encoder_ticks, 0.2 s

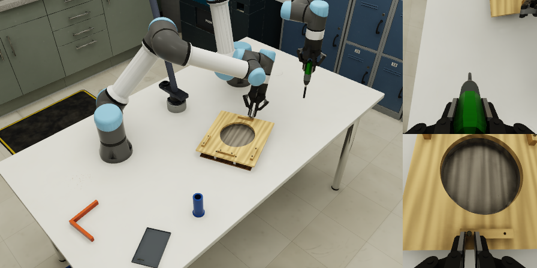R joints 57 41 72 94 111 128, 375 160 80, 14 -46 -88, -92 -39 6, 11. L joints -15 -10 109 99 89 -91, 496 398 276, 1 -1 -100, -97 -25 -1, 30. Camera 1286 -1002 1202, -56 51 -65, 69 72 -3
2701,2520,2870,3115,3314,3501,11,1874,1938,3291,3178,3063,1018,30

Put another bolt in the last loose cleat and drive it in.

2701,2520,2870,3114,3313,3501,11,1874,1938,3290,3177,3063,1018,18
